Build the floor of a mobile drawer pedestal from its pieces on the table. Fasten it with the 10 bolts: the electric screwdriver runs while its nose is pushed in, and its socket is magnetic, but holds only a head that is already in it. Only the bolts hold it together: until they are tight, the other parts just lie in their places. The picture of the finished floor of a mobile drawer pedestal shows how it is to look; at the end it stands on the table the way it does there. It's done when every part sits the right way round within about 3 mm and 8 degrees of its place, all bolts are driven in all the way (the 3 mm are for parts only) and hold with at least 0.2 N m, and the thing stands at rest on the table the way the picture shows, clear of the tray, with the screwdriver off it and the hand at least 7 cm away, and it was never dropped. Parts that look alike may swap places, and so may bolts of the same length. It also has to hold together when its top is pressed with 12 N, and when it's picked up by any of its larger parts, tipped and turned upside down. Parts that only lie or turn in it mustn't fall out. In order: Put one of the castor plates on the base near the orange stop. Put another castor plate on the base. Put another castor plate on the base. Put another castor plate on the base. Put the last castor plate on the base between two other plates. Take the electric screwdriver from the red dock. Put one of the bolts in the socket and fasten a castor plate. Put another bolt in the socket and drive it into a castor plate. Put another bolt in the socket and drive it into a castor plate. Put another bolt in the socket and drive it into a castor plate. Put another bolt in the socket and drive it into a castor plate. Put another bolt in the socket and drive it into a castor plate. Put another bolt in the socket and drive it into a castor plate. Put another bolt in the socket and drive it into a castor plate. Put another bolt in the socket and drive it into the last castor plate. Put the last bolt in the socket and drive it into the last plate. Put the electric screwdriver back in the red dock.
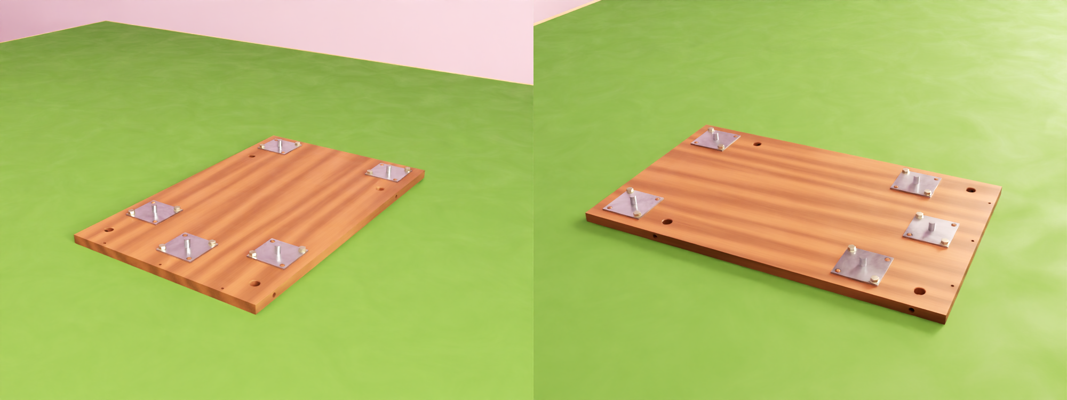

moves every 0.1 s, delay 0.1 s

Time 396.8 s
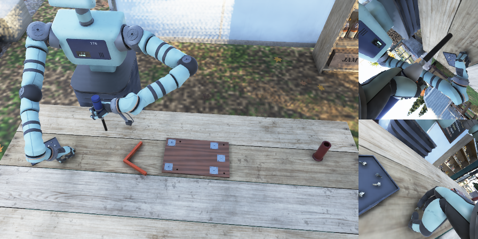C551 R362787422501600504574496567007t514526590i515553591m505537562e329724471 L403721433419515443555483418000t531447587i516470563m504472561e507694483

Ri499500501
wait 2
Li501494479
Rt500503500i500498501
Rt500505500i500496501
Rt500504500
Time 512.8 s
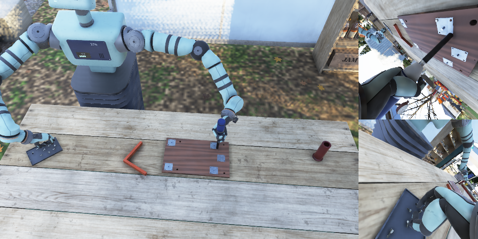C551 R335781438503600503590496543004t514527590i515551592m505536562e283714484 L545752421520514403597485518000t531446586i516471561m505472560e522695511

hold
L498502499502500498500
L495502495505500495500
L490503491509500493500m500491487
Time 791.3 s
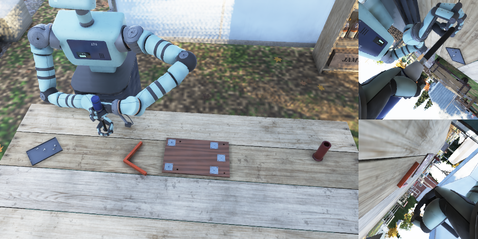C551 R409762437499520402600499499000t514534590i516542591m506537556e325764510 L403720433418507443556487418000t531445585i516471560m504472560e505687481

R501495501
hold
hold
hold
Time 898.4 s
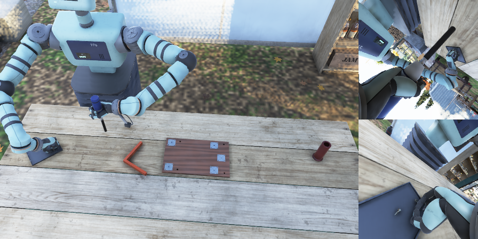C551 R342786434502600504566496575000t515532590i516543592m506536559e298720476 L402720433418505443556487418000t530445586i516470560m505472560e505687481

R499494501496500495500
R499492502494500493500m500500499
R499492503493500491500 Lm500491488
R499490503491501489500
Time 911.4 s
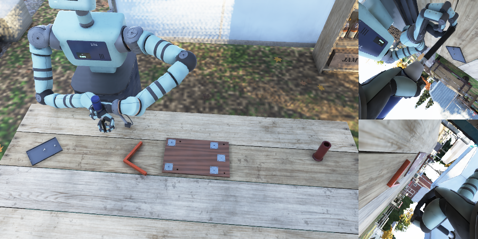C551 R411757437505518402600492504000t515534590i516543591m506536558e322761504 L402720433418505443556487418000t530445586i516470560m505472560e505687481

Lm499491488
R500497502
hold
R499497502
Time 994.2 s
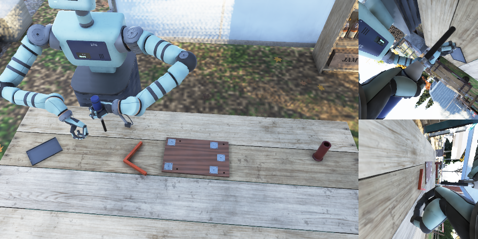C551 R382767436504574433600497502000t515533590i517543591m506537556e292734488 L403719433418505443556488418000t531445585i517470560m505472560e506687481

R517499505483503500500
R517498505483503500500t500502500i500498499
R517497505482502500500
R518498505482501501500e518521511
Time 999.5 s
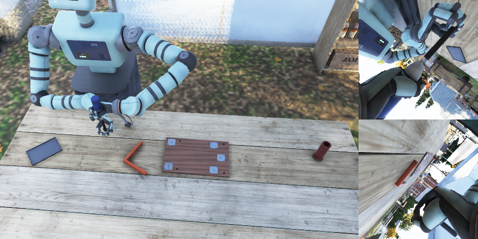C551 R409760436500519402600499499000t515534591i516542591m506537558e319756497 L403719433418505443556488418000t531445585i517470560m504472560e506687481

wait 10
Li501493483
hold
hold
Lm500491488
hold
hold
R499498501500501500500
R500498501500502499500 L499498501500497499500
R500498501499503497500 L500498500500495499500
R500498501499504496500 L501498500500493500500
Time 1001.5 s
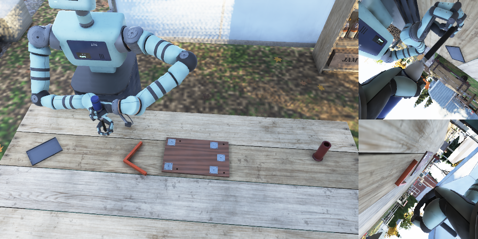C551 R409760436498519402600497497000t515534591i516542591m506537558e320757497 L403719432420505441559488420000t531445585i517470560m505472560e506687482

R500498501499504496500 L501498500500492500500
R500497501498504496500 L501498500501492499500
R500497501499504497500 L500498500501493499500
R500498501499503498500 L500498501500495500500
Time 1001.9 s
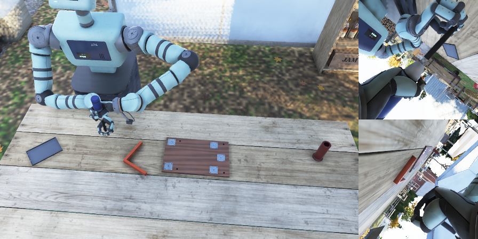C551 R409760436493518402599492491000t515534591i516542591m506537558e323760501 L404719431427505432567488427000t531445585i517470560m505472560e508688484

R500499501499502498500 L500498501500497500500
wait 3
Li500493484
hold
R499498501
hold
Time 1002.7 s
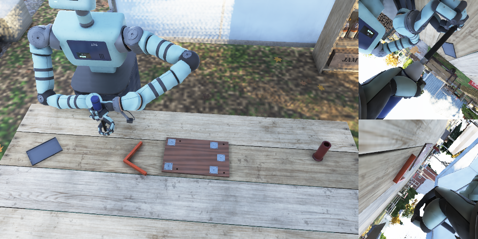C551 R409760436491517402599490489000t515534591i516542591m506537558e325761502 L404719431430505429570488430000t530445585i516470560m504472560e509689485

hold
Li501493483
Lm501491487
hold
hold
hold
hold
hold
Lm500491488
hold
hold
Li502493483
hold
Lm499491488
hold
Lt498492495
hold
hold
hold
hold
Li501493484
Lm500491488
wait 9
Lm501491488
hold
hold
hold
hold
Lm500491488
hold
hold
Lm499491488
hold
Li500493483
hold
hold
hold
hold
Lt497492495i501493483
hold
hold
hold
R500497502501501499500
R503496504501503497500 Lm501491488
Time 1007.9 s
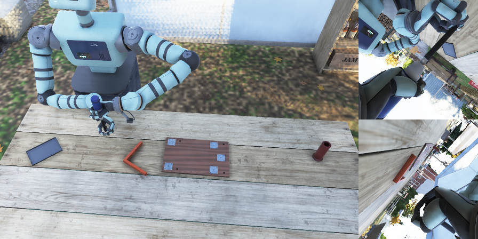C551 R409760436491517402599489489000t515534591i516542591m506537558e325761502 L404719431430505429570488430000t530445585i516470560m504472560e509689485

R504495506501504497500
R503494506501504497500 Lt498492495
R502494504501503497500 Li502493483
R501495503e502499498
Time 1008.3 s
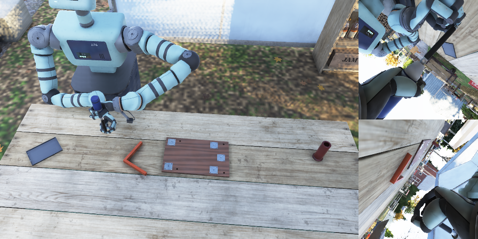C551 R411758438486520403597485483000t515534591i516542591m506537558e329763505 L404719431430505429570488430000t530445586i516470560m505472560e509689485

R500496502
R498497501
R498497500 Lt498492495
R499497500 Lm499491487
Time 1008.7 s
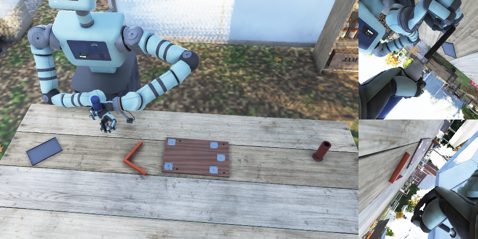C551 R411757438486520403597485482000t515534591i516542591m506537558e330762505 L404719431430505429570488430000t530445586i517470560m505472560e509689485

R500497500
R501497501
R501498502
R500498503 Li501493483
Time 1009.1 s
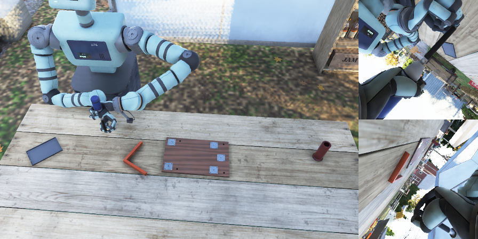C551 R412757438486520403597485482000t515534591i516542591m506537558e330762504 L404719431430505429570488430000t531445586i517470560m504472560e509689485

R498498503
hold
R498499502
R498498502
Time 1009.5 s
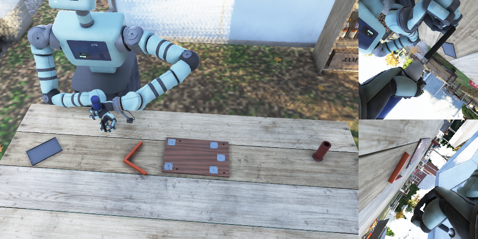C551 R411757438486520403597485482000t515534591i516542591m506537558e330762505 L404719431430505429570488430000t531445586i517470560m504472560e509689485

hold
R498498500
hold
R499498500
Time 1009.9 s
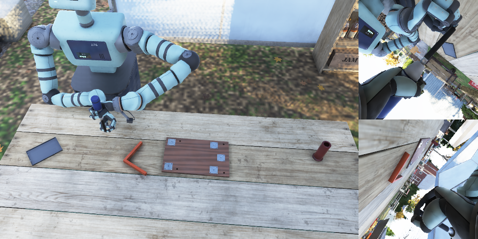C551 R411757438486520403597485482000t515534591i516542592m506537558e330762505 L404719431430505429570488430000t531445586i517470560m504472560e509689485

Lm500491488
R500498500
R500497501
R499497502
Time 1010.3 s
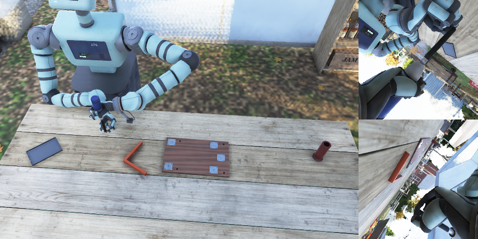C551 R411757438486520403597485482000t515534591i516542591m506537558e330762505 L404719431430505429570488430000t531445586i517470560m504472560e509689485

R499497502
Rt500502499
R499498501
R499500501
R499502501
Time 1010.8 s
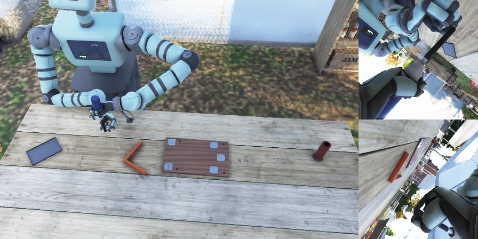C551 R411756438486520403597484482000t515534591i516542592m506537558e330762505 L404719431430505429570488430000t531445586i517470560m504472560e509689485

R499504501
R498505500
R494505496
R493503495 Lm501491488
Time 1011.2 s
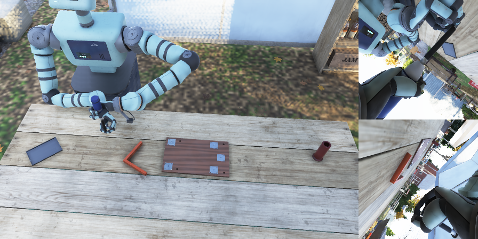C551 R411759438486520403597485482000t514534591i516542591m506537558e330763505 L404719431430505429570488430000t531445586i517470560m504472560e509689485

R496500497
hold
hold
hold
Lm500491488
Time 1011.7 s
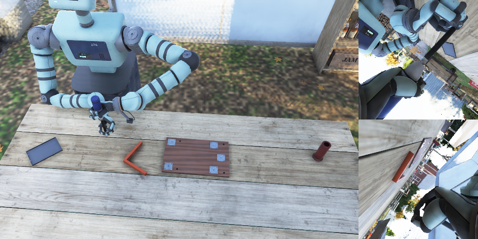C551 R409760436486520403597485482000t514534591i516542591m506537558e328762505 L404719431430505429570488430000t531445586i516470560m505472560e509689485

hold
hold
hold
Li500493484m499491488
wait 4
Li501493483
hold
hold
L499498502501500499500
Lm501491488
hold
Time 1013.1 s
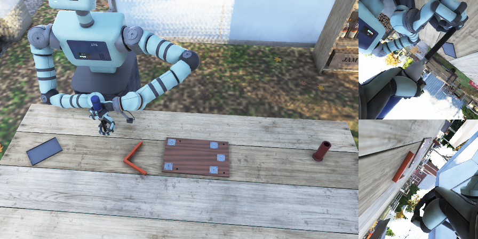C551 R409760436486520403597485482000t514534591i516542591m506537558e328762505 L404719431430505429570488430000t530445586i516470560m505472560e509689485

Li502493483
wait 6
Lm500490488
hold
hold
R498499502 L500498502
R493499505502499503500t500500499i500501499m500500502 L505496501m499491488
R486499508504499506500t500496500i499506500m500499503 L512494501i501493484
R477500511507500507500t500493500i499509500 L523494503501499499500
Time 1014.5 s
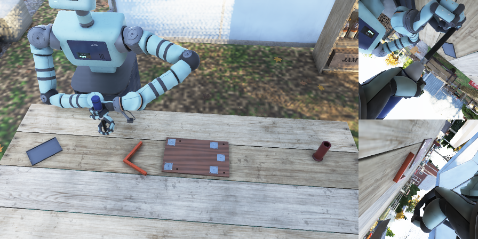C551 R408760437486521403598487483000t514534590i516542591m506537558e327762505 L405719431430505429570488430000t531445586i517470560m505472560e509688485

R469501512511500507500i499508501m499500502 L535495503501498499500
R467500507517500502500m499500502e477497500 L543495502500497499500
R468498499523501497500 L547496501500495500500
R471494494527501495500m500500501 L548499502500495500500
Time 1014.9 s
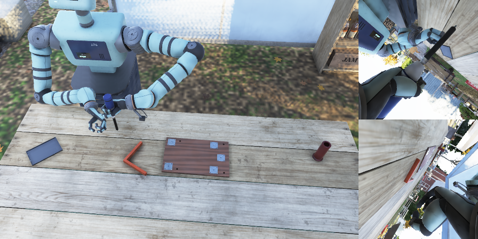C551 R396761441485537408598497482003t514528590i515551592m505536561e317762506 L420717431432506427572488432000t531445586i517470560m504472560e515684496

R473492491529502494500 L548503502500495499500
R474491490529504493500 L546508501500494499500
R472491489527506493500 L543512501501494500500m500491488
R467491487522509494500 L543516502500494500500
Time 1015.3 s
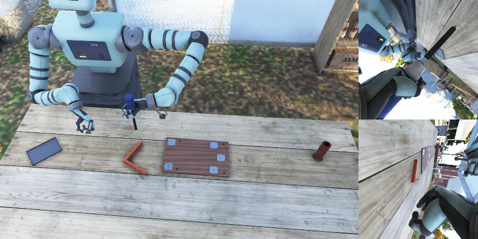C551 R384760439487572432598497478004t514527590i515551592m505536562e314759502 L442720431438506421578488438000t531445586i517470560m504472560e519679508

R463490486515511495500 L544519503500494500500
R459492485508512497500 L545519503500494499500m501491488
R456494484504513498500 L545518502500494499500
R456493483506513497500 L543518502500494500500
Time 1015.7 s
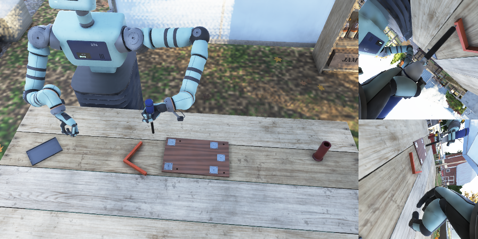C551 R366757433485588455592496461004t514527590i515551592m505536562e307755499 L464729432446506416583488446000t531445586i517470560m505472560e521679514

R457493482510512495500 L540518501500495500500
R458498484517509491500 L534518501500496499500
R459505487522505487500 L528518502e500509491
R463513490521502487500 L518518502
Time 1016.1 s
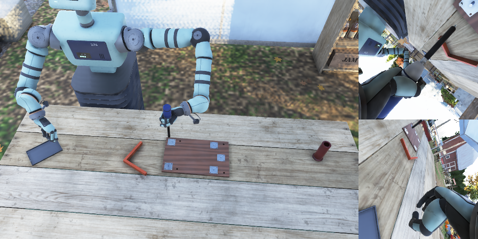C551 R350756428487595472585496447004t514527590i515551592m505536562e300750497 L480737432451506413586488451000t531445586i517470560m505472560e521681514

R469518493517501488500 L510515501
R480518496510501493500 L505511501m500491488
R489513497505500497500 L502506501
R496506500
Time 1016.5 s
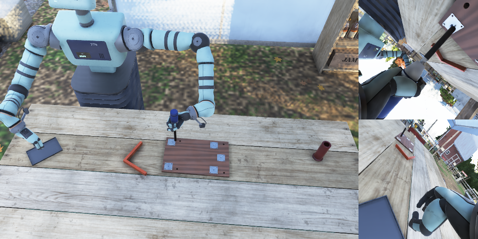C551 R338763425504600497583496444004t514527590i515551592m505536562e296747497 L486744432452506413587488451000t531445586i517470560m505472560e521685511

R499500501
Lm499491488
hold
hold
hold
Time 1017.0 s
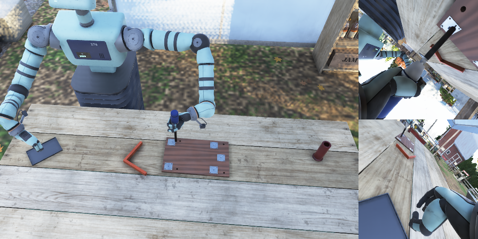C551 R337765425504600499583496444004t514527590i515551592m505536562e296747497 L486745432452506412587488452000t531445586i517470560m504472560e521686510

hold
hold
hold
Lm500491488
Li500493483
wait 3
Li501493483m501491488
hold
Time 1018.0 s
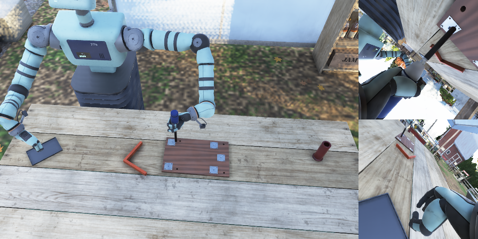C551 R337765425504600499583496444004t514527590i515551592m505536562e296747497 L486745432452506412587488452000t530445586i516470560m504472560e521686510

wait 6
Lm500491488
hold
hold
Li502493483
hold
hold
hold
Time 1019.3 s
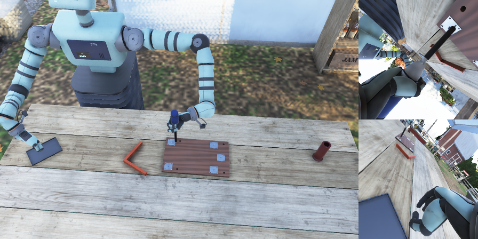C551 R337765425504600499583496444004t514527590i515551592m505536562e296747497 L486745432452506412587488452000t531445586i517470560m505472560e521686510

Lm499491488
hold
hold
hold
Li501493483
hold
hold
Lm500491488
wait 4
L496499498m501491488
L494501495
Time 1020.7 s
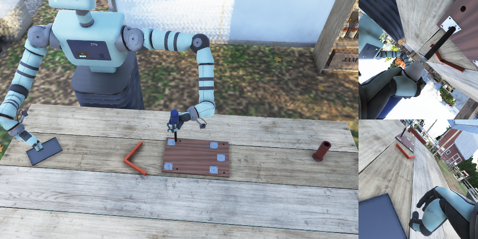C551 R337765425504600499583496444004t514527590i515551592m505536562e296747497 L486745432452506412587488452000t531445586i517470560m504472560e521686510

L495501495
L497500497
L498499500
L498499501
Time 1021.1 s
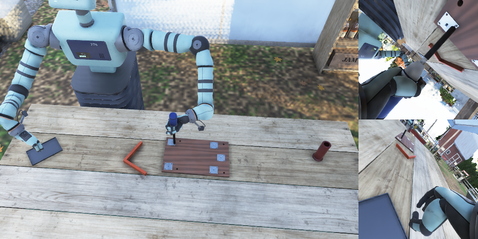C551 R337765425504600499583496444004t514527590i515551592m505536562e296747497 L485747429452506412587488452000t531445586i517470560m505472560e521687509

Lm500491488
L499499501
L499500502
L499500502
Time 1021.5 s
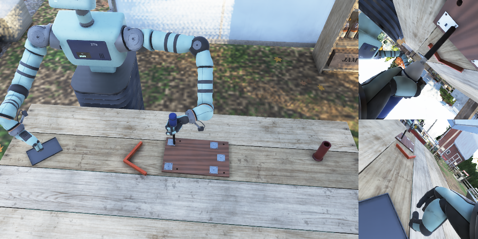C551 R337765425504600499583496444004t514527590i515551592m505536562e296747497 L484747429452506412587488452000t531445586i517470560m505472560e521688508

Lm499491488
L499498502501500500500i500493484
hold
hold
hold
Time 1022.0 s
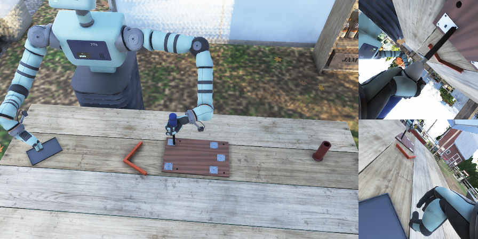C551 R337765425504600499583496444004t514527590i515551592m505536562e296747497 L484748429452506412587488452000t531445586i516470560m504472560e521688508

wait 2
Li501493483
Lm501491488
L499498501
L499499501
